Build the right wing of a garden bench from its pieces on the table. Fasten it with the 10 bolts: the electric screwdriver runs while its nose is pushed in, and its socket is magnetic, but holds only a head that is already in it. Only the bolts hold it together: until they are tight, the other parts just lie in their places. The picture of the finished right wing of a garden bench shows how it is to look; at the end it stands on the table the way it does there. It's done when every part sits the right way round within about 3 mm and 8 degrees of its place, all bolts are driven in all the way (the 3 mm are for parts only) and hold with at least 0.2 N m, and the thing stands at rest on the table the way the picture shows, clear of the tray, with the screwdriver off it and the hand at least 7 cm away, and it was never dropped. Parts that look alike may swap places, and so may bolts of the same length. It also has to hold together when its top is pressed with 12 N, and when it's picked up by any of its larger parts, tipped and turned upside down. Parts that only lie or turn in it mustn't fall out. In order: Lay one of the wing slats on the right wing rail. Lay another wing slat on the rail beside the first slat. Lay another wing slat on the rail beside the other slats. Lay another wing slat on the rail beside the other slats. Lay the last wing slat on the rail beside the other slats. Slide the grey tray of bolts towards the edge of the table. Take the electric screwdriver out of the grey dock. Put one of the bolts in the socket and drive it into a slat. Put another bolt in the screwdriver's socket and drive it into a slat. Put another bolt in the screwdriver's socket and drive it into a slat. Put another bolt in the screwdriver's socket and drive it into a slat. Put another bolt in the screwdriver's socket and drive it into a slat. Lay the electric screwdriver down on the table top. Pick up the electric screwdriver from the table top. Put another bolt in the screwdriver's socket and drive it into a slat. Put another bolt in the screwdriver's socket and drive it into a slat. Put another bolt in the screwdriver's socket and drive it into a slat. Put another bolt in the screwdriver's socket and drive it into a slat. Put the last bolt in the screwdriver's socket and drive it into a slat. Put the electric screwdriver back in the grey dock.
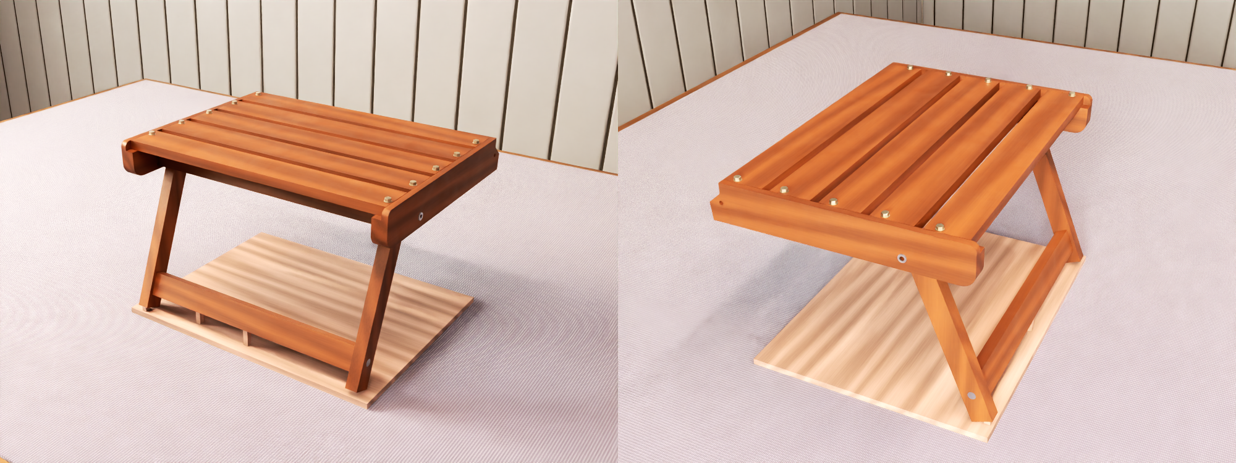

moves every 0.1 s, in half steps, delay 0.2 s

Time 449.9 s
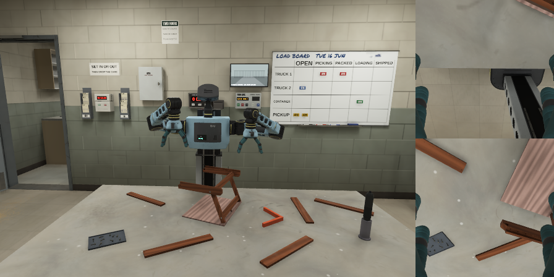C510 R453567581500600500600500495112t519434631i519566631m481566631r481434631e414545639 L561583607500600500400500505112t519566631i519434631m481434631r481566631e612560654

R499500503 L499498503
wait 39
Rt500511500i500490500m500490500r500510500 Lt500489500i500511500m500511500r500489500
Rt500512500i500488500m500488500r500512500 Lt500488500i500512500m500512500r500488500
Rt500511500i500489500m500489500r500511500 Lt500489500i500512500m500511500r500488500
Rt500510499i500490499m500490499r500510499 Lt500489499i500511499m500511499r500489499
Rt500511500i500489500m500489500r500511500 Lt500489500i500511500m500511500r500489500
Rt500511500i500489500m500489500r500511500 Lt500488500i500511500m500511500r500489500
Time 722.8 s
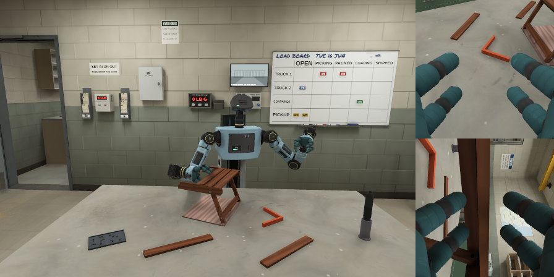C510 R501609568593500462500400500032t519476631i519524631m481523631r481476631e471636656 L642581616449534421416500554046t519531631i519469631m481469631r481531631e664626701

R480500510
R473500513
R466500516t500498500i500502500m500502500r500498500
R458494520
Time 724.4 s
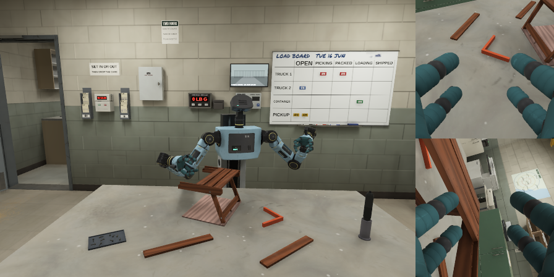C510 R478596569581504442486405473045t519469631i519531631m481531631r481469631e461632661 L642581616449534421416500554046t519531631i519469631m481469631r481531631e664626701

R473478483528530480500
R473478483528530480500
R473476483526530480500
R473476483526532478500
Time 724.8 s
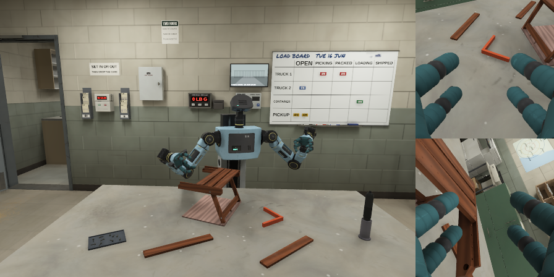C510 R474592566572507431472412462045t519469631i519531631m481531631r481469631e459631662 L642581616449534421416500554046t519531631i519469631m481469631r481531631e664626701

R475476482523532477500e482488510
R475476482522532476500
R475476482520532476500
R474476480520532474500
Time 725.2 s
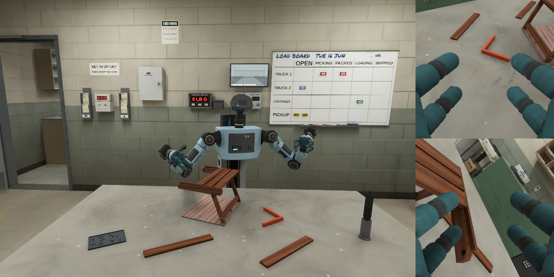C510 R469588562558510419451425455045t519469631i519531631m481531631r481469631e456629664 L642581616449534421416500554046t519531631i519469631m481469631r481531631e664626701

R474474480520532474500
R473474481519532473500
R473474483517534473500
R473476483514534472500
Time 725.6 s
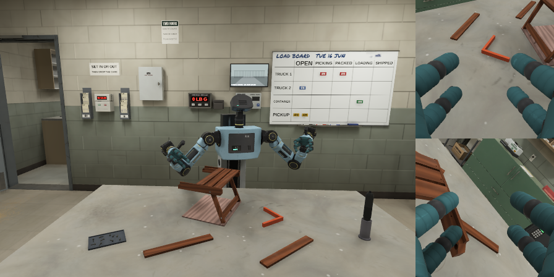C510 R465585558545513412435438457045t519469631i519531631m481531631r481469631e454627663 L642581616449534421416500554046t519531631i519469631m481469631r481531631e664626701

R475478482514534470500
R474476480512534471500
R474474480510534472500
R475476482509534470500
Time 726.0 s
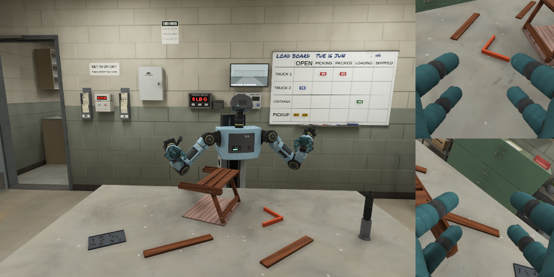C510 R459580554528516405416456468045t519469631i519531631m481531631r481469631e452624661 L642581616449534421416500554046t519531631i519469631m481469631r481531631e664626701

R473476483509534470500
R475476482507534469500
R475476482505534470500
R475476482503534471500
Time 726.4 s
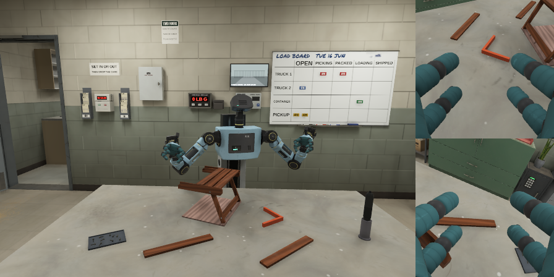C510 R454576550512518402405473484045t519469631i519531631m481531631r481469631e452622656 L642581616449534421416500554046t519531631i519469631m481469631r481531631e664626701

R475476482501536471500
R478478483501534471500
R480480484501530476500
R485484489500522480500
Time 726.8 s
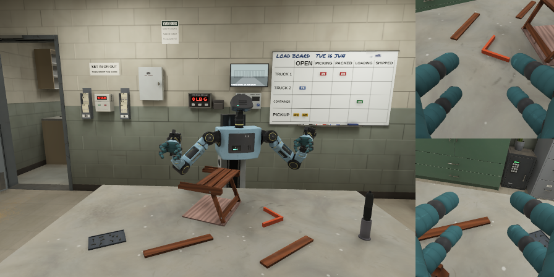C510 R450573547495520402400491503045t519469631i519531631m481531631r481469631e454620650 L642581616449534421416500554046t519531631i519469631m481469631r481531631e664626701

R489488494501516487500
hold
hold
hold
